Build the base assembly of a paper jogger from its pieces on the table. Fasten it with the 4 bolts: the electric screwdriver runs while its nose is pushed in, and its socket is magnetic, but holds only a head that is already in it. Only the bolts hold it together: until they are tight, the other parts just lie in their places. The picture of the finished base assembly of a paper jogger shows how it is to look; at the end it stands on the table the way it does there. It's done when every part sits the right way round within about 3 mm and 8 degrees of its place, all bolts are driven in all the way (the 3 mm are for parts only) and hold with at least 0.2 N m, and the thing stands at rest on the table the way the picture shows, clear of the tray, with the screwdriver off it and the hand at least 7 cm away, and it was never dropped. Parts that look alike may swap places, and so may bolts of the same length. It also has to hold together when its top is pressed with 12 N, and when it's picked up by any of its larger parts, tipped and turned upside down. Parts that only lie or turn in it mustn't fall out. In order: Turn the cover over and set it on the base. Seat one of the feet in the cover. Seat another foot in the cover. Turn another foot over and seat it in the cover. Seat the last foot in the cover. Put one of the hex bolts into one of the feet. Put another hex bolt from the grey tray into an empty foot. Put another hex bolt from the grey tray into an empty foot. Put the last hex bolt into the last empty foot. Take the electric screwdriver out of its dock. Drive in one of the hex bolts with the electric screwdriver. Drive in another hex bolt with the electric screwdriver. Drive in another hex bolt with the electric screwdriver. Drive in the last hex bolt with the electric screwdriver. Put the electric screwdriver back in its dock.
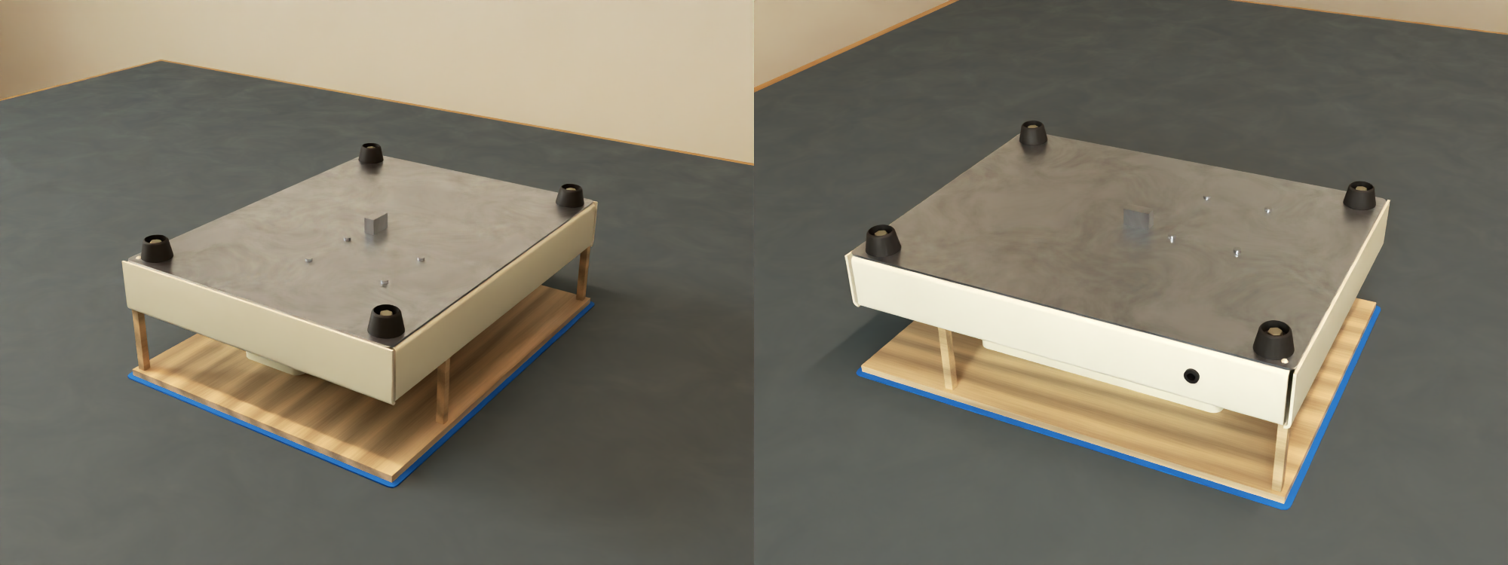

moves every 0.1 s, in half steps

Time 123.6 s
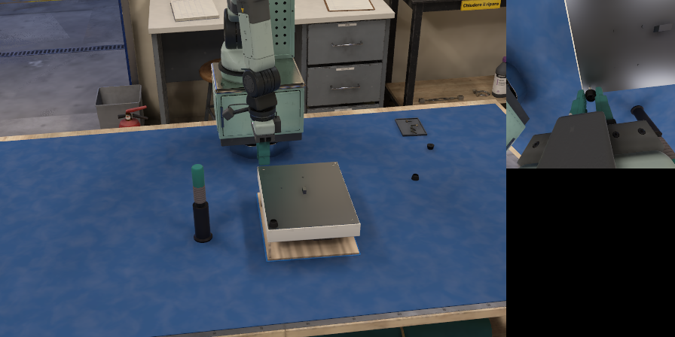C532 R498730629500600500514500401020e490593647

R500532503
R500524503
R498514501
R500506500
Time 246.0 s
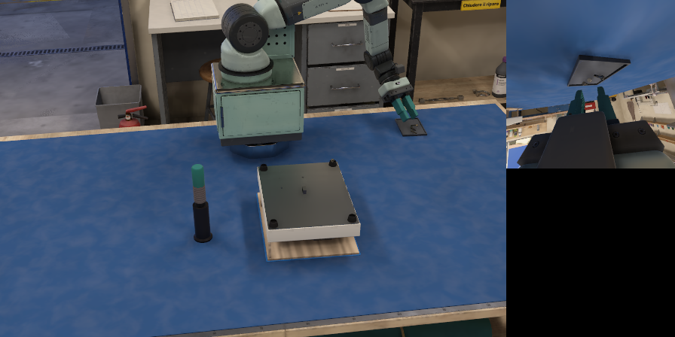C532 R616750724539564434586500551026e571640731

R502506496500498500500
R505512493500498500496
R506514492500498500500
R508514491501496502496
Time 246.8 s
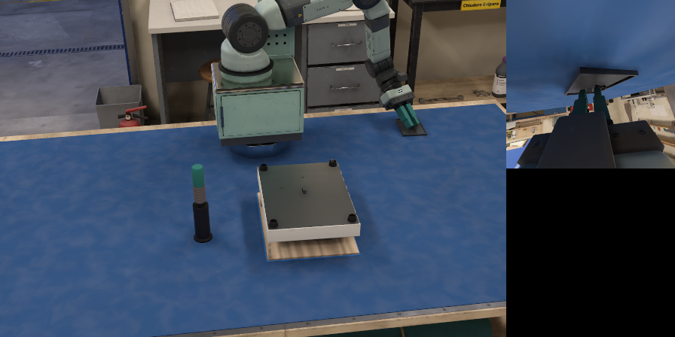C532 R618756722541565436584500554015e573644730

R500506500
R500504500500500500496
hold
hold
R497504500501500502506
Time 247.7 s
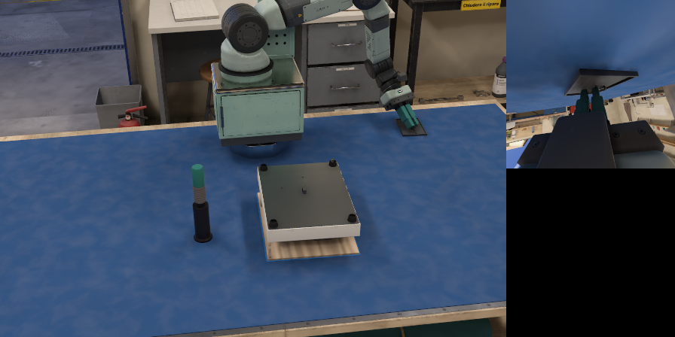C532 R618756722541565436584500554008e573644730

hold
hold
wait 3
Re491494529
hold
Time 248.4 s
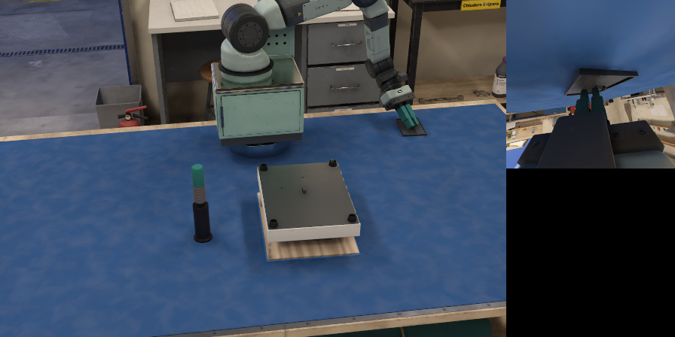C532 R618756722541565436584500554008e572644732

hold
hold
R499504498
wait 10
R499500498
R499488498
R495474491500508500500
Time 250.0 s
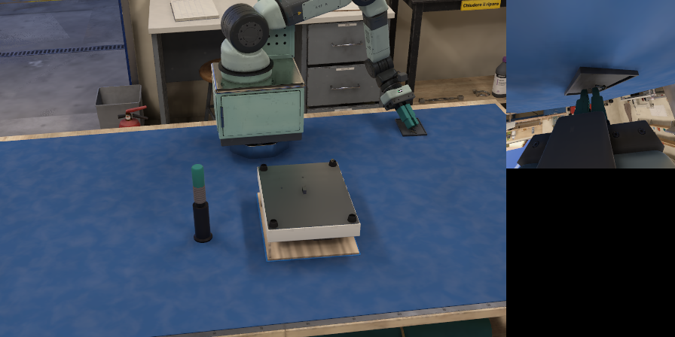C532 R618755722541565436584500554008e571642733

R483466467500524500500
R471466445500540500500
R461476428501554502500
R456484419503562500500
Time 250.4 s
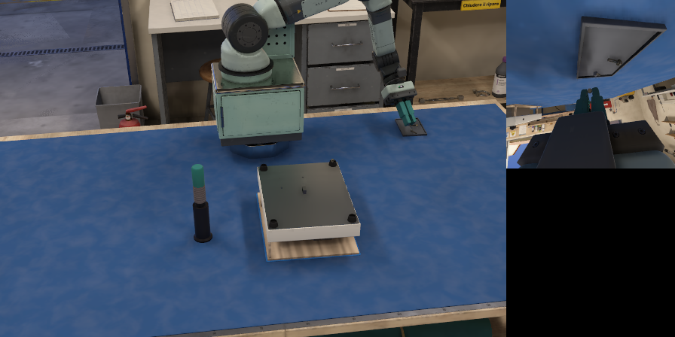C532 R613748711522566428596500530008e572637727

R452488417504564502500
R452488420506562500500
R453486421507562499500
R455486423508564501500
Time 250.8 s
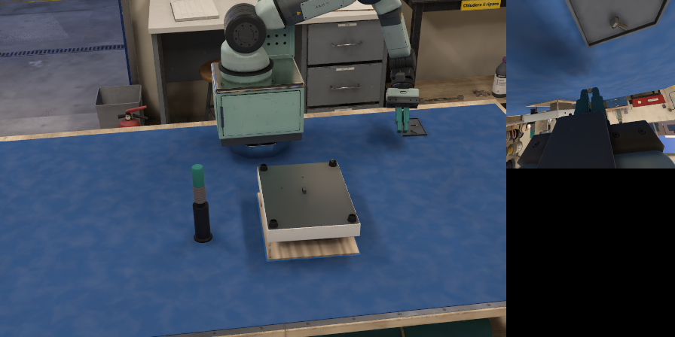C532 R602745693488569429598499483008e573635713

R455486423510564499500
R457488426510562497500
R459488427510562494500
R459488427509562492500
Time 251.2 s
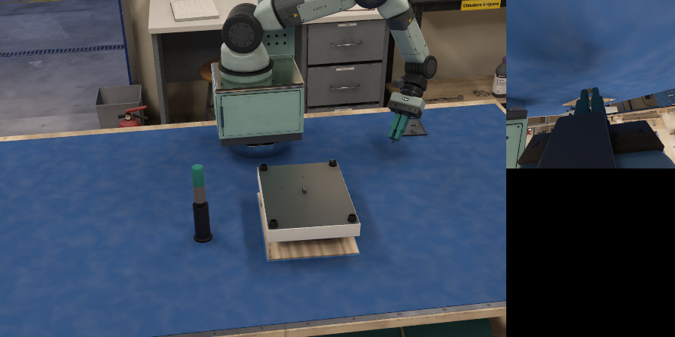C532 R593742677459575447579500439008e572632694

R461490430509560489500
R464490433509560489500
R464488431510560487500
R468490432508558485500
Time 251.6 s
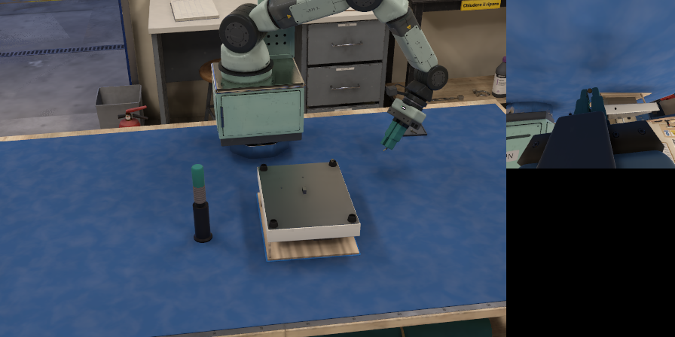C532 R585740662448582475543500410008e565628675

R468490432506560482500
R470490431504560480500
R471488433503558479500
R473488431500558479500
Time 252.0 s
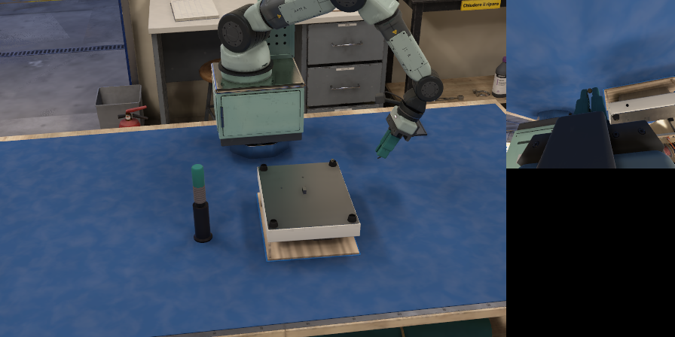C532 R578738647455589501499500400008e554622659

R474490430497558479500
R476490429495558478500
R478490429490556477500
R477490425488556476500
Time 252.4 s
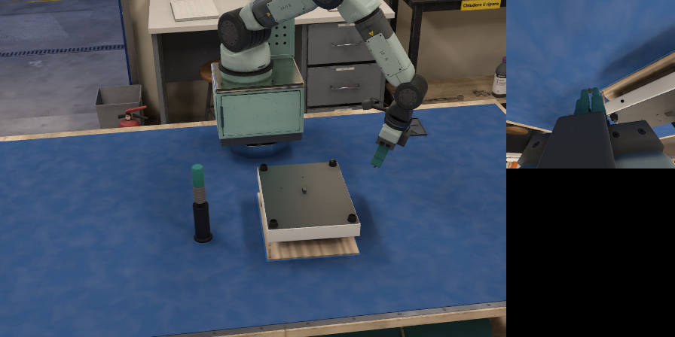C532 R573735631474596513456500410008e541617648

R479488426486556478500
R477488425483556477500
R476488426480554480500
R474488424477554483500
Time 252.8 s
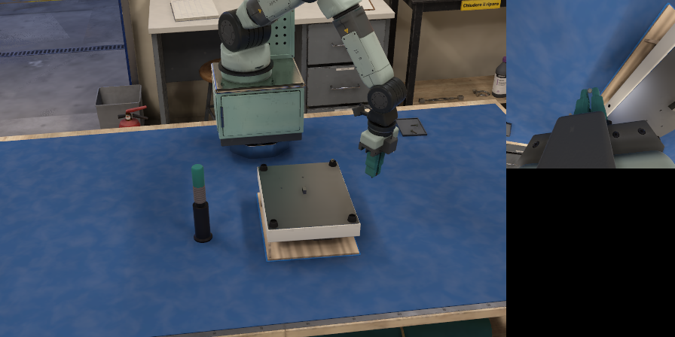C532 R568733615495600507423500436008e531612644

R474488424474556482500
R474488424471554485500
R472486421470554489500
R470486423469554492500
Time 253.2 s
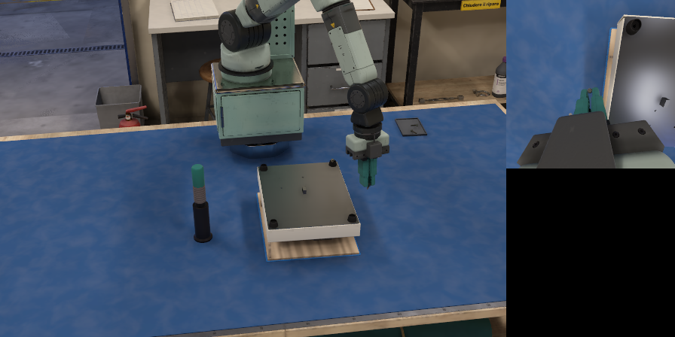C532 R562730598504599486404500473008e530608647

R469486421466554495500
R469488424467550499500
R466486424466550503500
R468488432467546505500
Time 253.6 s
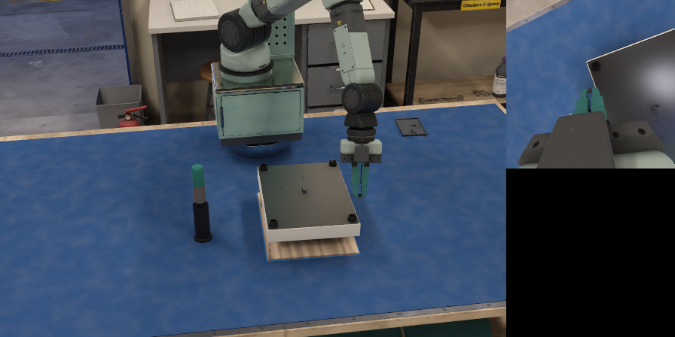C532 R554727581496593462401501513008e541611653

R476496444473538505500
R482504458480530507500
R490514477488516505500
R498516494
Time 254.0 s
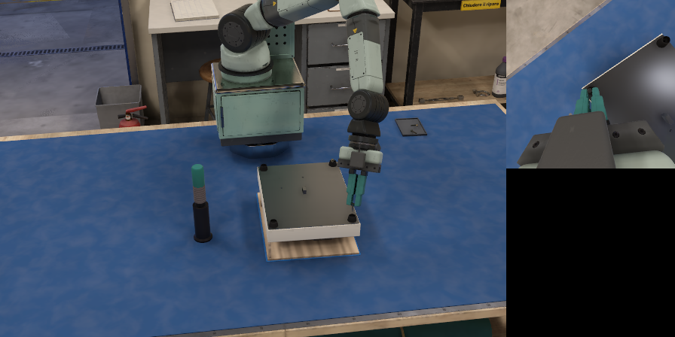C532 R550728571483586451406501534008e552620658

R500512500
hold
hold
hold
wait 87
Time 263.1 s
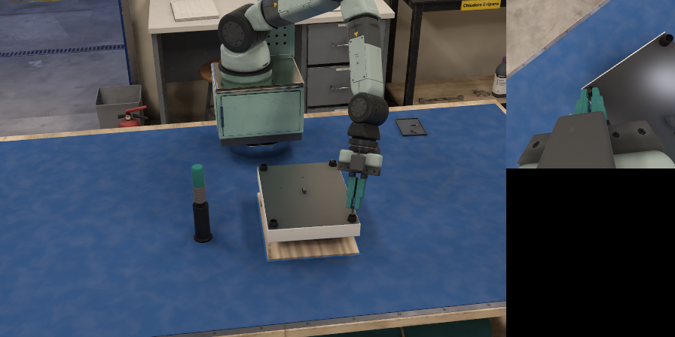C532 R550729571483585451406501534008e553622658

R499502498498500501500
R499504498500500503500
R500506500
R498506501
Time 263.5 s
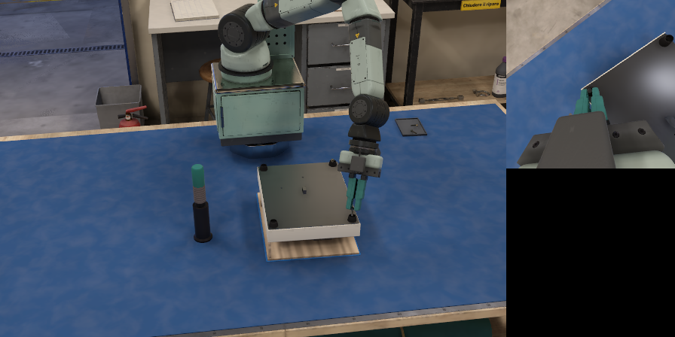C532 R550730571482585451406500534008e553623658

R498506501
R500504500
R500504500
R500504500
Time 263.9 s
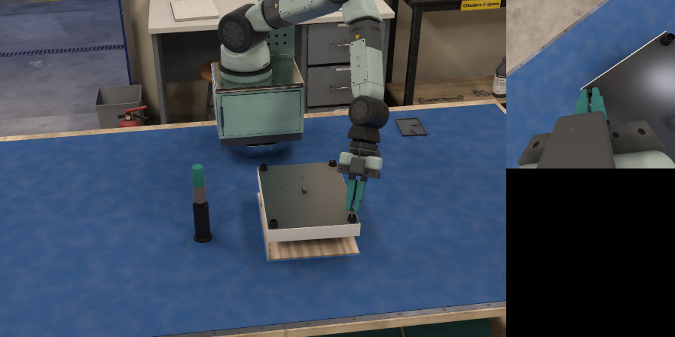C532 R550731571482585451406500534008e554623658

hold
hold
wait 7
R501500502497500500500
hold
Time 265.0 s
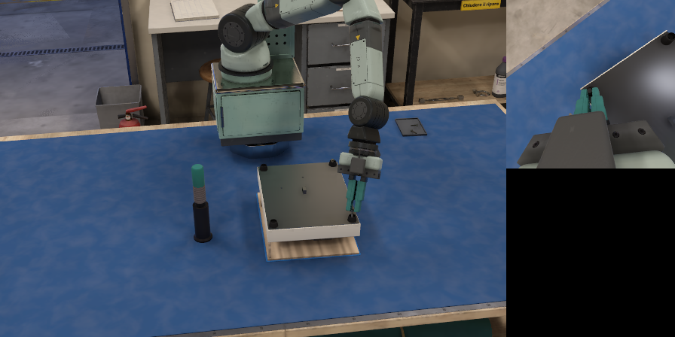C532 R550731571482585450406500534008e554624658

hold
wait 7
R500502500
R500506500
R500506500
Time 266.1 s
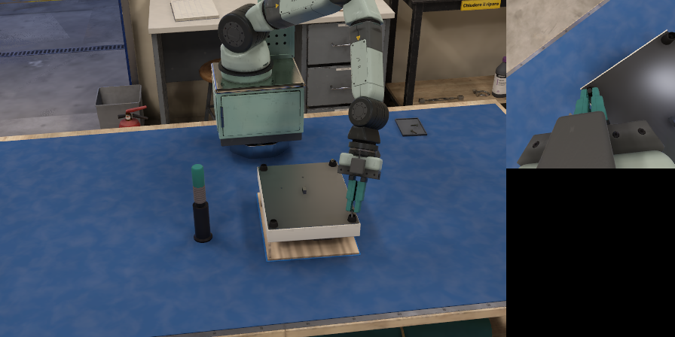C532 R550732571482585450406500534008e555624658

R501504502499500498500
R501504502
R500504500
hold
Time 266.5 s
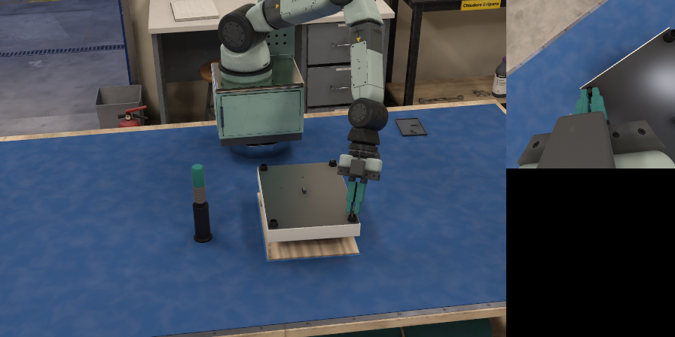C532 R550733572483584449406501534008e555625658

R500502500
hold
R500500500500500500514
R500500500500500500508
hold
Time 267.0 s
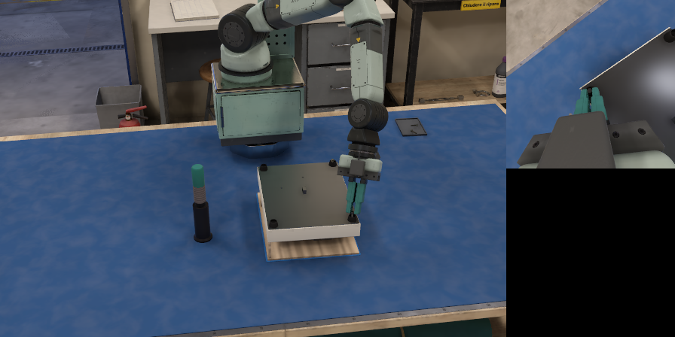C532 R550733572483584449406501534014e555625658

hold
hold
hold
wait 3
Re509508508
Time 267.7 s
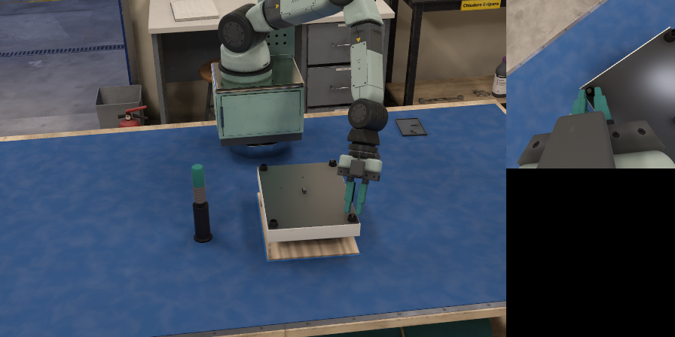C532 R550733572483584449406501534016e555625658

hold
hold
hold
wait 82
R500498500
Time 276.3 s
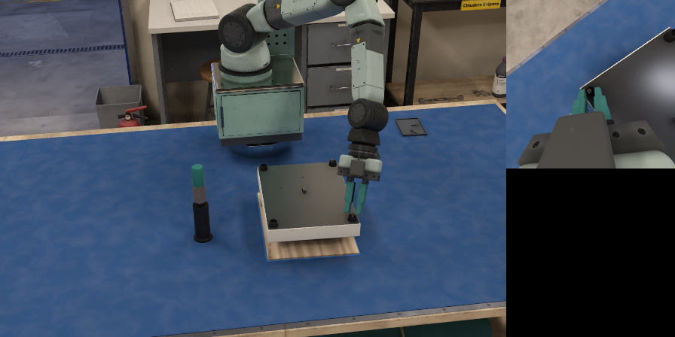C532 R550733571483584449406501534016e556626659

R501486502
R504476505500496500500
R514478525500478500500
R526486549500460500500
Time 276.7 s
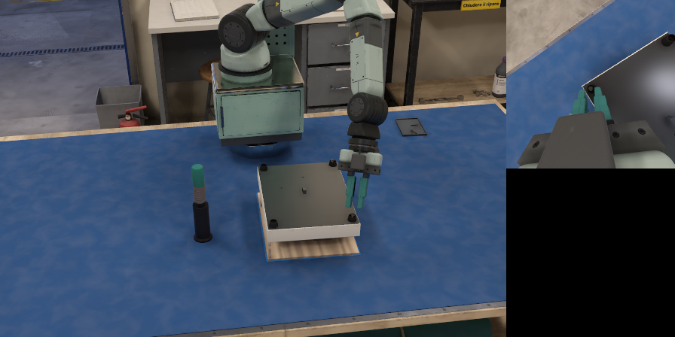C532 R551729574486584448404501527016e555621661

R535498565503446500500
R537506574503438500500
R538510578506438500500
R539510580507438502500
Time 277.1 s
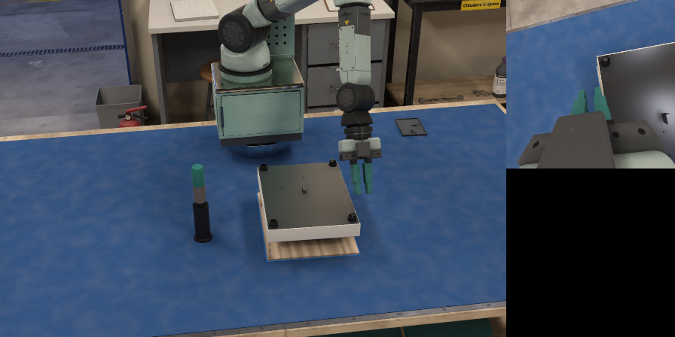C532 R559730589509585449401500484016e547610662

R538510581507436502500e464472489
R535512581508438503500
R536512582510438505500
R534510579511440506500
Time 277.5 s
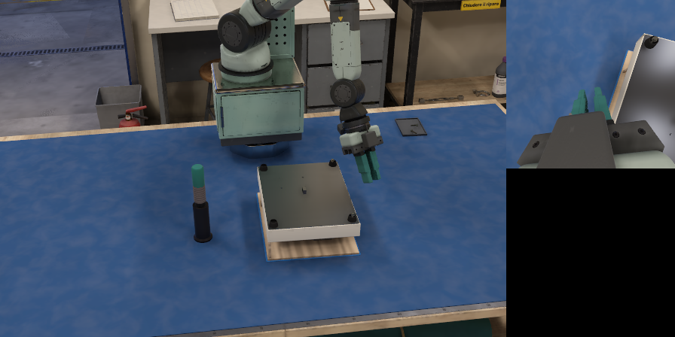C532 R567732607528588462419500441016e541605660

R534512582511438509500
R529512580509440511504
R528512582509438513500
R527510580507440515500
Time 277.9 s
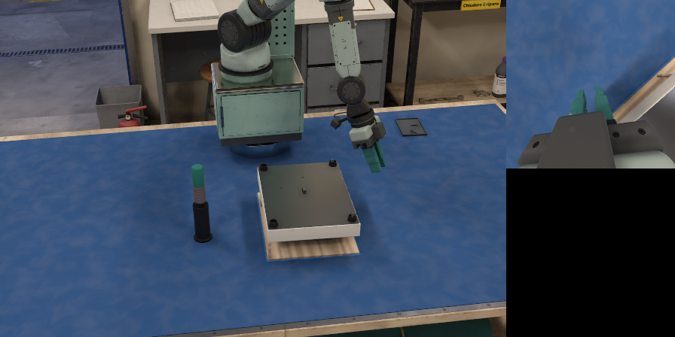C532 R575734625533593483455500411020e534604655

R527512577506440516500
R525514578506440519500
R523512575503442519500
R521510574501442520500
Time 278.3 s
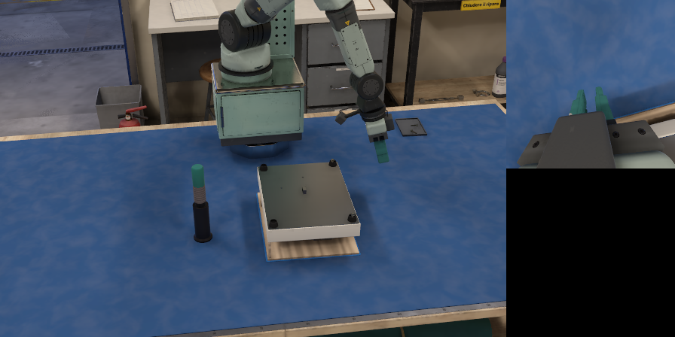C532 R580737642524597500499500400020e529607647

R524512574498442523500
R522510571495442522500
R523510570491442521500
R523510567489444520500
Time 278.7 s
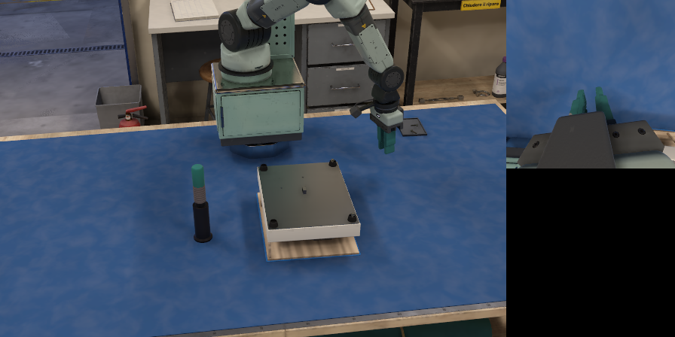C532 R585739658507600503543500410020e536613647

R525510568487442522500
R522508565484442522506e563526546
R522510563480444520500
R524510561476444518500
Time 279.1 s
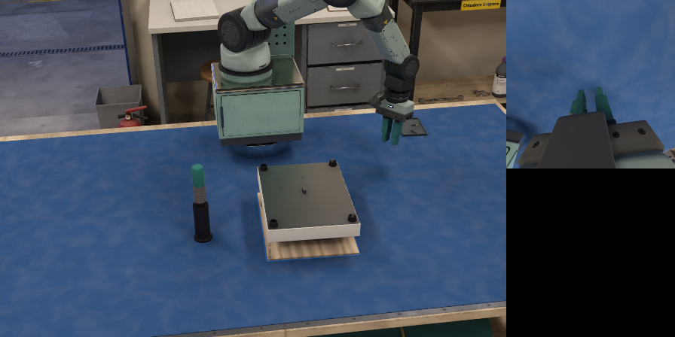C532 R590741673492599490577500436026e550618657

R525508560473444515500
R528506560474444512500
R530506559471446509500
R527506556470448508500
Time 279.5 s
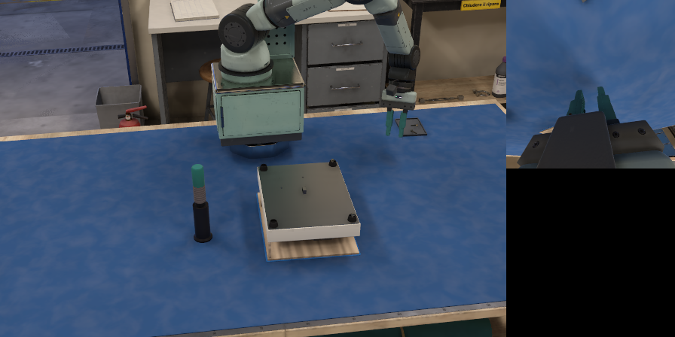C532 R596743685491594466596500473026e563622675

R530506559467446505500e540524592
R530506556466448500500
R532504559466448497500
R535502559466446495500
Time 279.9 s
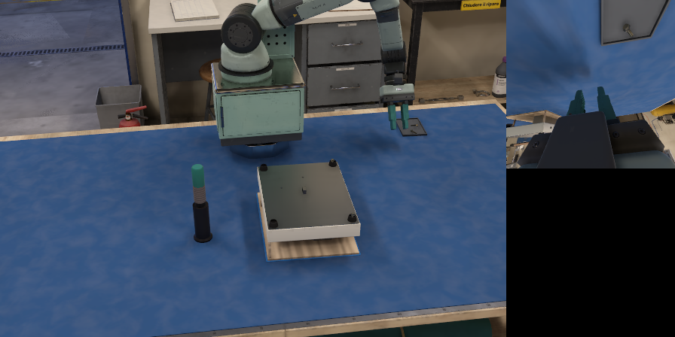C532 R602744698508582443599500514026e570628696

R538502560467448489500
R535502559467448486500
R534502558467450483500
R533504556470454481500
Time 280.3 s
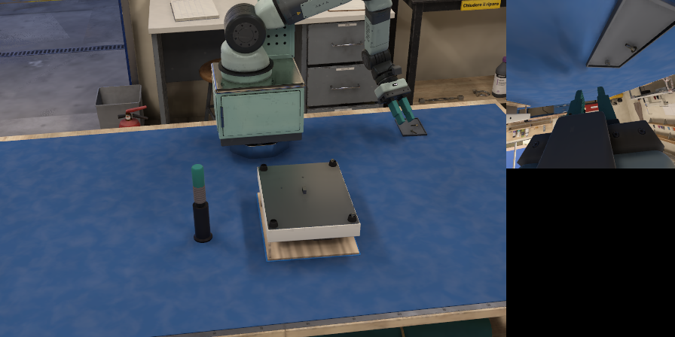C532 R610745711539564434586500551026e572634717

R526512549477462483500
R519522537484472487500
R510524518491484492500
R504520505
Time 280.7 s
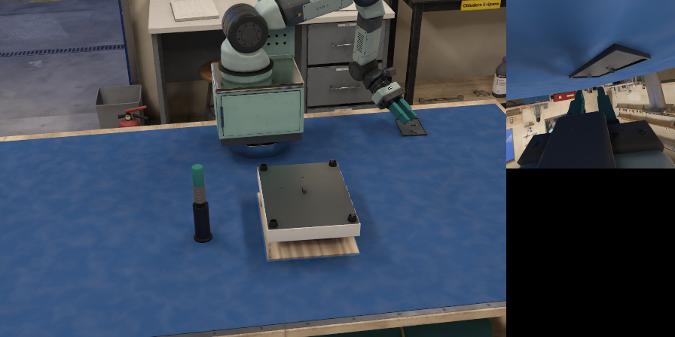C532 R615749719559551437573500568026e573642728

hold
R500504500
hold
hold
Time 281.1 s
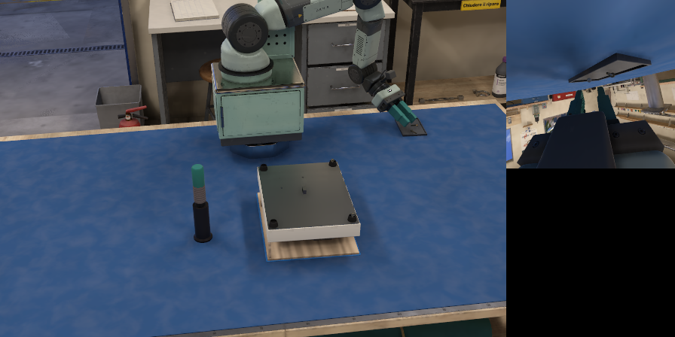C532 R615750719559550437573500569026e573644729

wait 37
R502502499500500500496
R506508495500498500500
R509514492
R511522488500496500496
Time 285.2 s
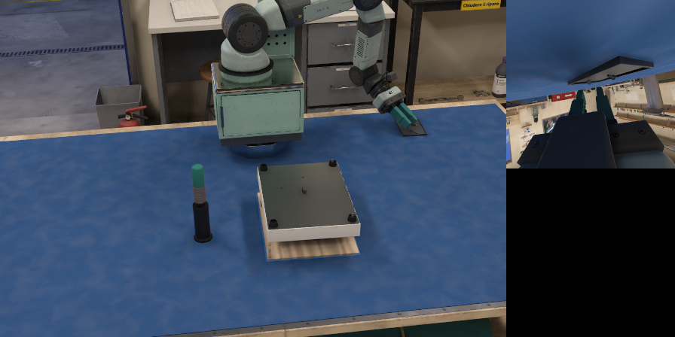C532 R616752718560550438572500569022e573645728

R509522489
R505518496500498500496
R502510499
R500504500
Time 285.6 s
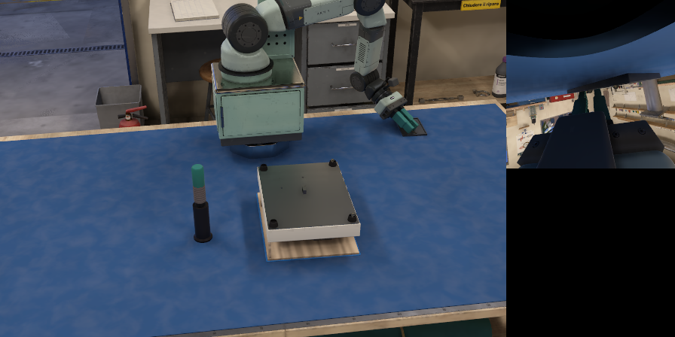C532 R617755716561550439571500570015e574648728

R500502500501500502496
hold
R500502500500500500497
hold
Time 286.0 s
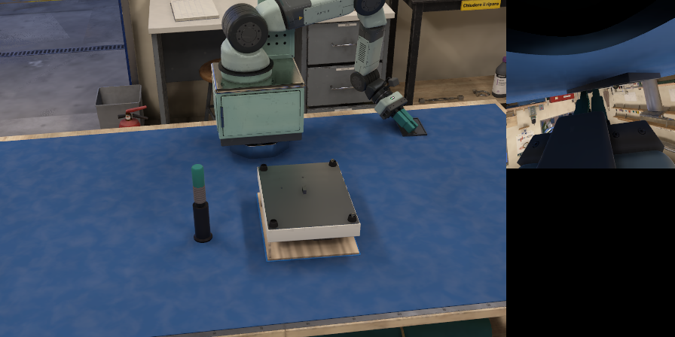C532 R617755716561550439571500570009e574648728

hold
hold
R499502498501500502497
hold
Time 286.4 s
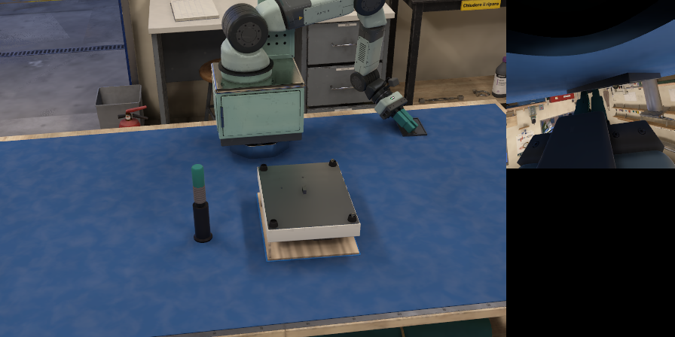C532 R617755716561551439571500570008e574648728

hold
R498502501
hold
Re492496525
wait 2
